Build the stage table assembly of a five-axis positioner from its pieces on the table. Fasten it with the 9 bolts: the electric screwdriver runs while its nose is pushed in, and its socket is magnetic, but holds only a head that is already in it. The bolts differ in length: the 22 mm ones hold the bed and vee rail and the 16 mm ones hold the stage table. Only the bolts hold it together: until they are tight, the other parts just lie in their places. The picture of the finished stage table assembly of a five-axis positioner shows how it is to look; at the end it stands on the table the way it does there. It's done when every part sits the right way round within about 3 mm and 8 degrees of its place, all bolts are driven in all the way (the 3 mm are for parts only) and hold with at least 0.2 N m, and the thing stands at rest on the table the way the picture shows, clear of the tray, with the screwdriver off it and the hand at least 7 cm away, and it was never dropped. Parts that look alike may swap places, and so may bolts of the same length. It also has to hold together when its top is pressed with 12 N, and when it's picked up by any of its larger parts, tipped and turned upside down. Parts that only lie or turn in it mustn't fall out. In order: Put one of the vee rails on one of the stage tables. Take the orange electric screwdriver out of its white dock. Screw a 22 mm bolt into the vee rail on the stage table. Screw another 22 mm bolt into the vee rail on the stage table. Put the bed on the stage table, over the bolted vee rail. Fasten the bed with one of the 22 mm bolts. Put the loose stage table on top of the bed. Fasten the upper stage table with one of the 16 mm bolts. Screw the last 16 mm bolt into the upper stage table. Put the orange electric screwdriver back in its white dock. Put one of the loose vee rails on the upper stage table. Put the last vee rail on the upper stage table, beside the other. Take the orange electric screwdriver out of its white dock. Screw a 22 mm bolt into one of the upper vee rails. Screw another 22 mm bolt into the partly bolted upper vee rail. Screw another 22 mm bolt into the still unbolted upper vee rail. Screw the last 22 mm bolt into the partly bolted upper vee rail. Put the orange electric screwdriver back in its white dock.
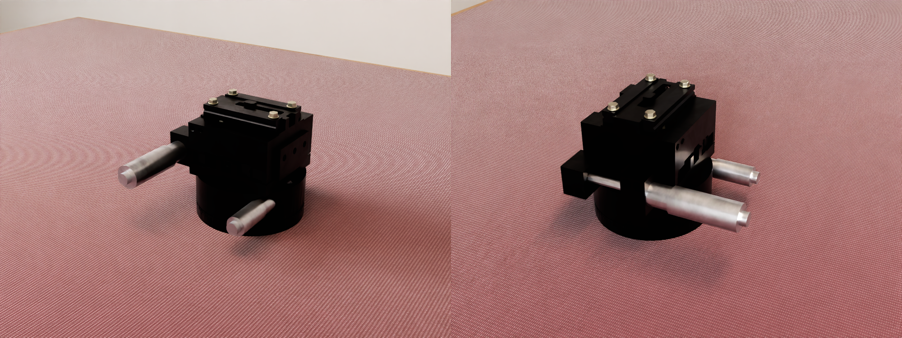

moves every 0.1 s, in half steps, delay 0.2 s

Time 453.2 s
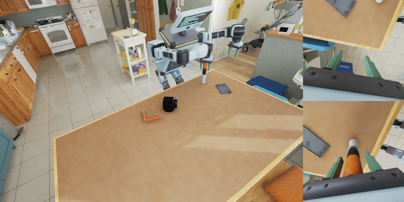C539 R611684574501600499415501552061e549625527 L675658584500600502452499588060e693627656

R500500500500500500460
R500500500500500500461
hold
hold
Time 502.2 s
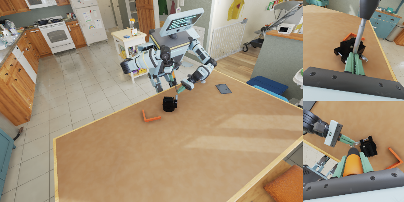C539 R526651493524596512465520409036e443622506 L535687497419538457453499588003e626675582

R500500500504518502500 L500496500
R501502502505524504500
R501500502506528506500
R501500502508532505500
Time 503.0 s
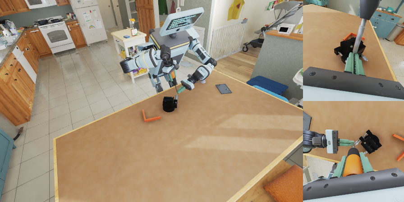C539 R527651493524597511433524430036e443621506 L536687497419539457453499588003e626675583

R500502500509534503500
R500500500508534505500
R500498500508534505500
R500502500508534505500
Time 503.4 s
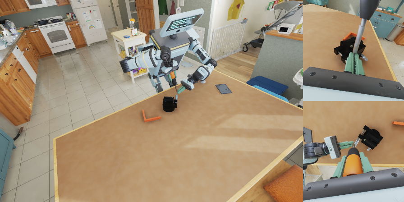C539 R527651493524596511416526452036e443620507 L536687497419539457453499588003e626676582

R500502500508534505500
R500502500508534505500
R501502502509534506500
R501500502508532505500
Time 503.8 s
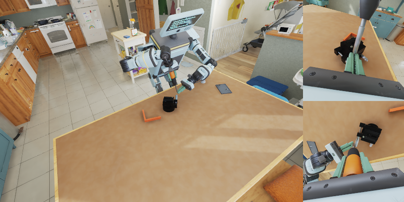C539 R527651493524597511406526477036e443620507 L536687497419539457453499588003e626676582

R500500500508530505500
R498500501505522504500e498492501
R498498501503510501500 Le500496500
R500498500500502500500e498496501
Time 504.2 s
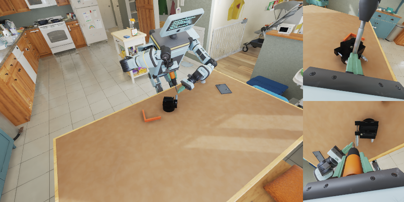C539 R527652493523597511403523501036e443619507 L536686497419538457453499588000e626676582

hold
R501494502
hold
hold
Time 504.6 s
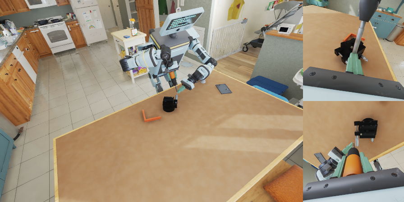C539 R527652493523597511403522504036e443618507 L536686497419538456453499588000e626674582

hold
R500496500502500499500
L498502501
hold
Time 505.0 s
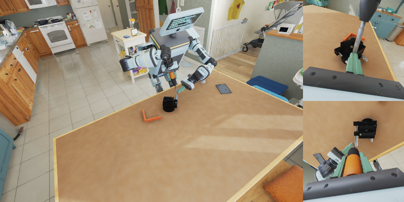C539 R526652493522597510402522504036e443618507 L536686497419538456453499588000e626675583

hold
hold
hold
hold
hold
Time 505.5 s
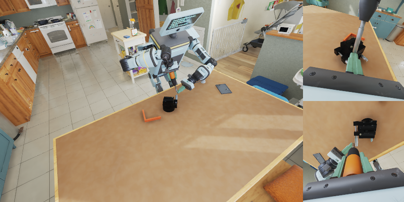C539 R526652493522597511402521504036e443618507 L536686497418538456453499588000e626675583

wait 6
R501498502
hold
hold
hold
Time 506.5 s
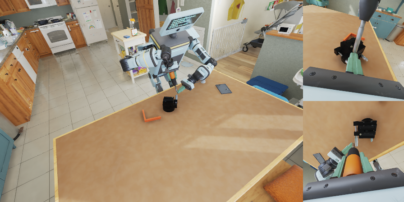C539 R526652493522597511402521504036e443618507 L536687497418538456453499588000e626675583

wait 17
L499500498500500500515
hold
hold
hold
L501498502
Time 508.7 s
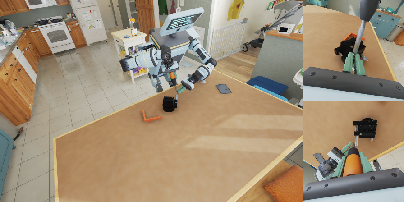C539 R527652493522597511403522504036e443618507 L536687497418538457453499588014e626675583

L519492511498502497500
R497496499 L539488520492506491500
R480490499495500508500 L558492524480514477500
R457484499491500515500 L570498524469522463500
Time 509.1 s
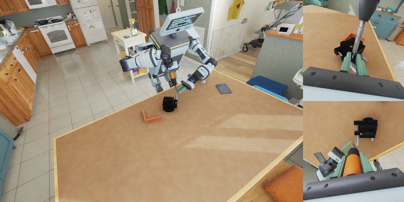C539 R527652493523597511403523504036e443618507 L537686498419539457453500588015e627674583

R434482497488500522500 L577504524463528457500
R419484495486500526500 L581510526462530456500e551470527
R436502496488500522500 L581512526465532456500
R463518498493500514500 L577512527466536458500
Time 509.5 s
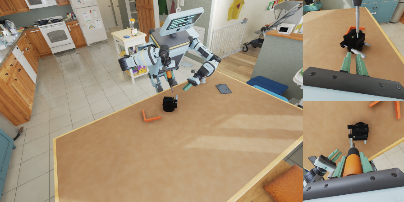C539 R518650492513599505401512503036e440617509 L552685503423549459470529591015e638670588

R486518500498500508500 L576514522466538458500
R497506499499500503500 L575514521468538458500
L577514520468542458500
L577514520471544459500e526472519
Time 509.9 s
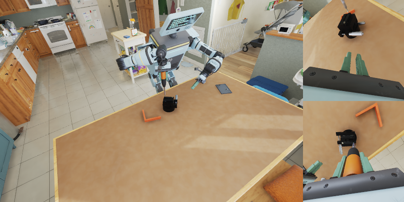C539 R508652492501600499400501503036e436617511 L569688509432563463508557582015e647664595

L580514520471546459500
L578516521472546461505
L573518522476548463500
L573518522478550462497
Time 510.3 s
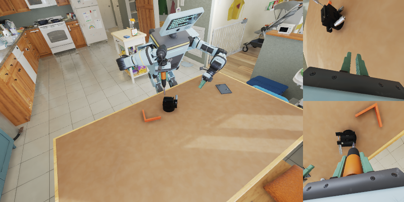C539 R508652492500600499400501502036e436617511 L586691513442575468551564557015e653659599

L572518523479552464500
L576520525480554465500e517480520
L573520524483554466500
L573518522484554468500
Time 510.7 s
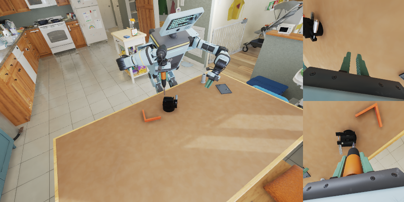C539 R508652491501600499400501502036e436617511 L603695518453584473583552520017e657656604

L572518520487556468500
L571518518488558470500
L570520519490558470500
L569522522493560471500e508484509
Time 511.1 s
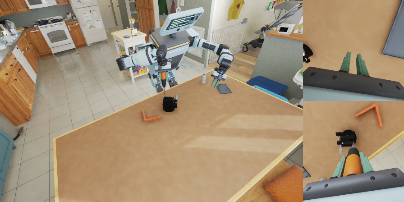C539 R508652492501600499400501502036e436617511 L619699523465592480592530476017e660653607

L568520520494560473500
L567518519495562474500
L562518519498562475500
L560518519501562476500
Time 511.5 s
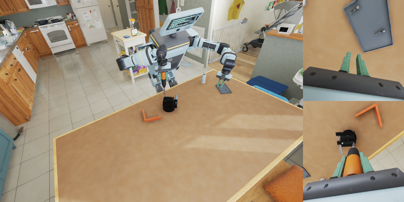C539 R508652492500600499400501502036e436618511 L634704527478597487576508436017e661650609

L551518517502560477500
L544518512504558481500
L529516508506546484500e499490491
L515512505504534488500
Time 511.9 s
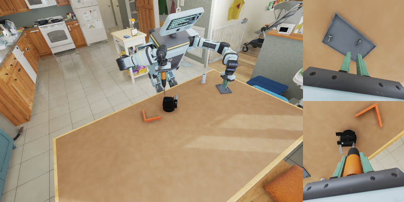C539 R508652492500600499400501502036e436618511 L647708531491599494539498408017e662649610

L507506503503518493500
L503500501501506497500
hold
hold
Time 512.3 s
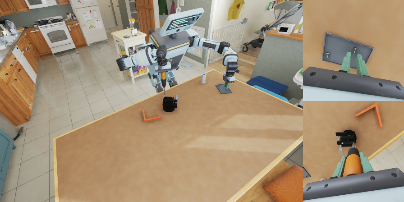C539 R508652491501600499400501502036e436618511 L652710533499600499513499401017e662648608

hold
hold
hold
hold
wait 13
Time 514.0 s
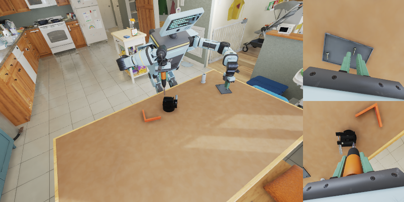C539 R508652492501600499400501502036e436618511 L652710533500600499512499401017e662648608

hold
hold
hold
hold
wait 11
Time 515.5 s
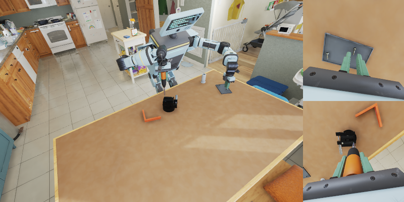C539 R508652492500600499400501502036e436618511 L652710533500600499512499401017e662648608

R499498503
R499500503e498494501
R500502500
R502504499
R500508500
R500504500
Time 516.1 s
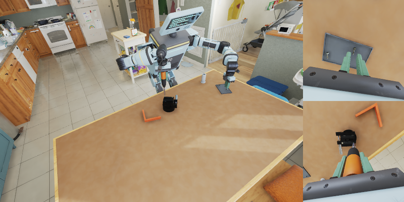C539 R508652492501600498400501502036e436617511 L652710532500600498512498401017e661646608

R498504501
R498504501
hold
hold
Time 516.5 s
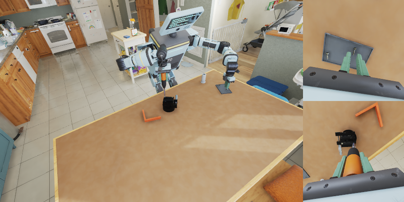C539 R508654492500600499400501502036e436618511 L652710533500600499512499401017e661647608

hold
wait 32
Le502486499
Le504470495
Le503466493
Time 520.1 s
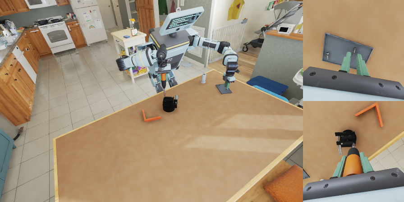C539 R508655492500600499400501502036e435618511 L652710533500600499512499401017e661647608

Le501468494
Le500466493
Le499470491
hold
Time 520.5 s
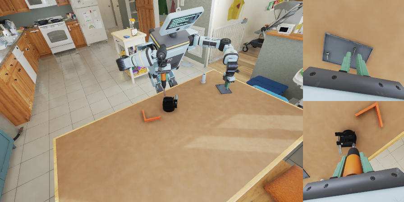C539 R508655492501600499400501502036e435618511 L652710533500600499512499401017e662640607

hold
hold
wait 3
R500500500 L500508500500498500493
R502508499 L502522499
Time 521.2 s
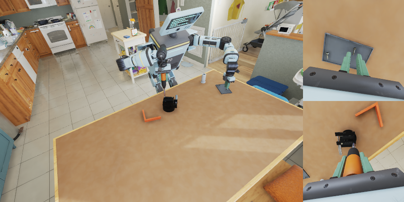C539 R508655492501600499400501502036e435618511 L652710532500600499512499401017e662636606

R502512499 L503528498500498500500
R501512502 L503524498
R499510503 L500516500
R499510503
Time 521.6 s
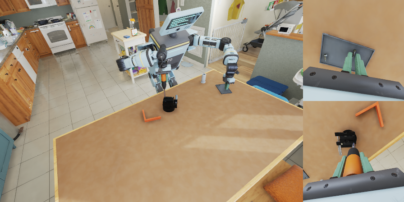C539 R508657491500600499400500502036e435619511 L652714532500600499514499401010e661638605

R501512502
hold
hold
R500506500
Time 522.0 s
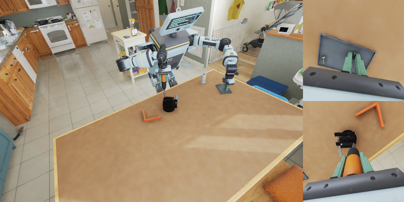C539 R508658492500600498400500502036e435620511 L652716532500600499514499401010e661639605

L502500499500500500490
hold
hold
hold
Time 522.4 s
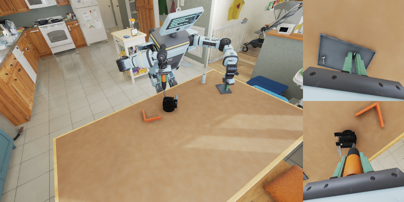C539 R508658492500600498400500502036e435620511 L652716532500600499514499401008e661639605

hold
hold
R500506500
hold
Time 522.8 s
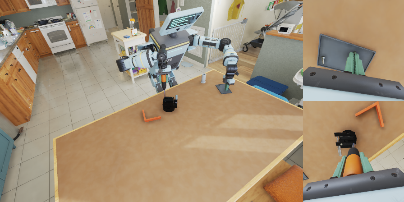C539 R508658492500600498400500502036e435620511 L652716532500600499514499401003e661639605

R500508500
hold
L497490499499496503500
L493474497499492503500e502482503
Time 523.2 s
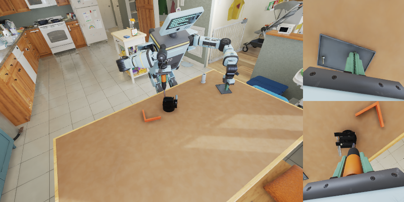C539 R508658492500600498400500502036e435620511 L652716532500600499514499401003e661639605

L484468494498484504500
R500508500 L470476491497474509500
L462484489498468511500
L461484487498466511500
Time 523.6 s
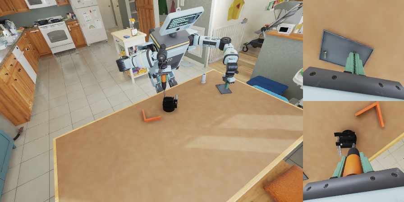C539 R508658492500600498400500502036e435620511 L650712532498600497520498402003e661637605

L459486488496466512500
L457486489497466514500
R500506500 L457488489499464513500e498494497
L456488488500464514500
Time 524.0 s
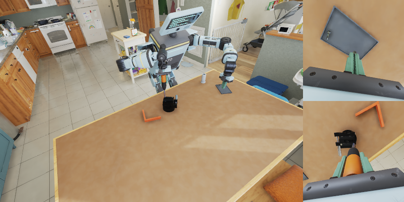C539 R508658492500600498400500502036e435620511 L642708529490599493545498411003e661637605

L458488487500466514500
L457492485501468513500
L454490484501466513500
R498506501 L455490486503466515500
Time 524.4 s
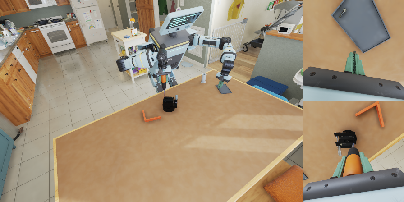C539 R508659492500600499400500502036e435619511 L632705527482598489567504426003e661636605

L455488486501466516500
L455488486503468515500e497496492
R500506500 L456488488504468517500
R500506500 L456488488504466517500
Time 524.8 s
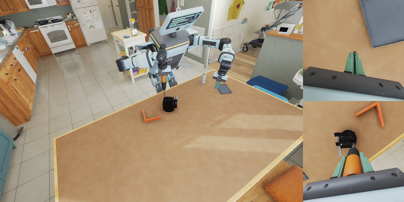C539 R508659492501600498400501502036e435620511 L622703523475596485583513446003e660637603

L456488488506468517500
R500508500 L456492488506468517500
L458494487506468517500
L456492488506468517500
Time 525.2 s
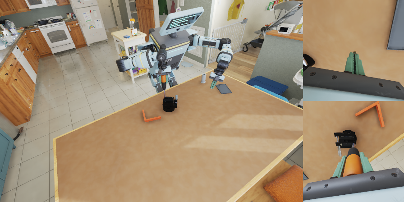C539 R508659492500600498400500502036e435620511 L612700521468593481592526469003e659637601

L456490488507468519500e492498488
L455490486509470518500
L458490487509470518500
R498508501 L457492489510470520500
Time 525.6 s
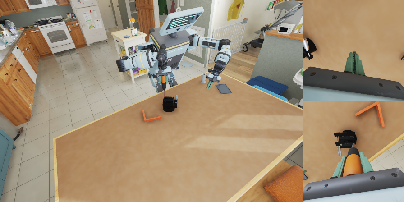C539 R508659492500600498400500502036e435620511 L602699518460589477592539495003e657638599

L456492488510470520500
L455494486510472520500
R500506500 L455492486511472521500
L455492486511470521500
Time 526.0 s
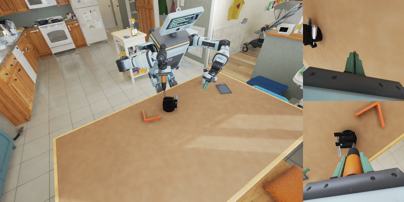C539 R508659492501600498400501502036e435620511 L593697515454585474584551519003e655639596

L457492485513472520500e487498484
R498508501 L455490486513472520500
L455490486513474520500
R500508500 L455492489514474522500
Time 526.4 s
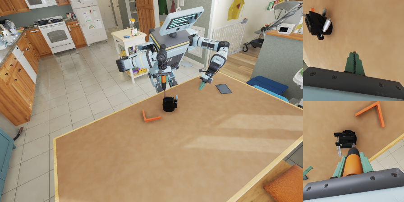C539 R508659492500600498400500502036e435620511 L583695512447579471568561541003e653640593

L456492488514474522500
L458492487515474524500
R500508500 L458492487517476522500
L458492487517476522500
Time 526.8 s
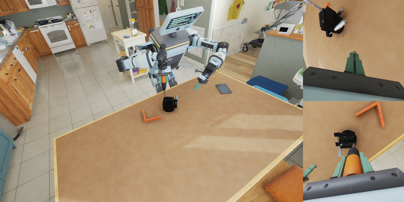C539 R508659492500600498400501502036e435620511 L573693509441574467547564560003e650641589

L460492485517476522500e486500483
R500508500 L461494487517476522500
L461492487517478522500
L461492487518478524500
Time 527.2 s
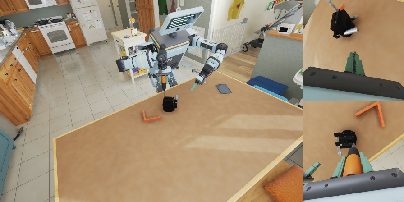C539 R508660492500600498400500502036e435620511 L564691506435567465523562575003e646643586

L461494487518478524500
L461492487518480524500
L462494489521480525500
L462494489521480525500
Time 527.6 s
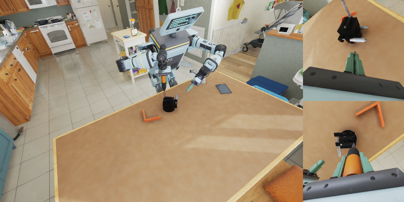C539 R508660492500600498400500502036e435621511 L555689504430560462499552585003e643645583

L464494488521482525500
L464494488521482525500
L464494488521482525500e480504487
L465496489521484525500
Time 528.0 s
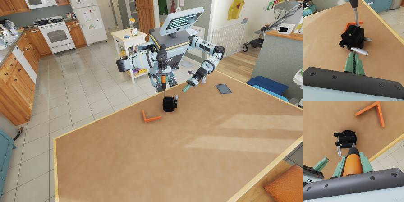C539 R508660492500600498400500502036e435621511 L547688501425552460477535591003e639647580

L469498489521484525500
L475498490521486525500
L480498491519488521500
L484500494513490516500
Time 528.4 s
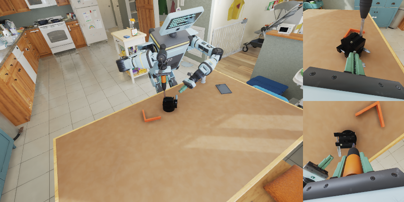C539 R508660492500600498400500502036e435620511 L539687499421544458460514591003e634650577

L491500494506494510500
L498502497503498505500
hold
hold
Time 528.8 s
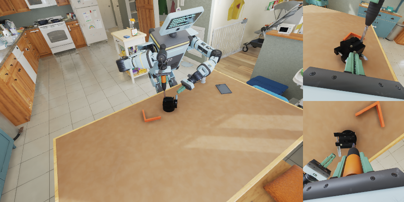C539 R508660492500600498400500502036e435620511 L536687497418538457453500588003e632653576

hold
hold
R500498500
R500486500
R506482501502490499500
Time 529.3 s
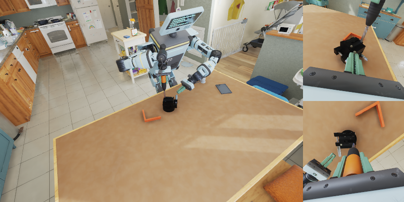C539 R508659492500600498400500502036e435620511 L536687497418538457453499588003e632654577

R513478501504474495500
R524478501503458491500
R533478500502446489500
R538476499503438486500e518492491
